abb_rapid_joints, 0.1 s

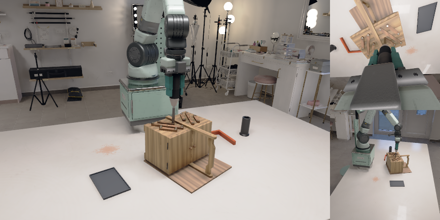R joints -32 16 -36 123 14 45 -20, 372 -23 294, 0 0 -100, 13 -99 -1, 35. Camera 1160 -374 549, -87 35 -35, 37 93 2
MoveAbsJ [-31.9,16.4,-35.6,122.6,14.1,45.1,-20.2], vmax, fine, tool0;
g_MoveTo 35.0;

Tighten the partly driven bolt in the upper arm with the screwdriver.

MoveAbsJ [-32.0,16.6,-35.6,123.0,14.1,44.2,-20.1], vmax, fine, tool0;
g_MoveTo 0.0;
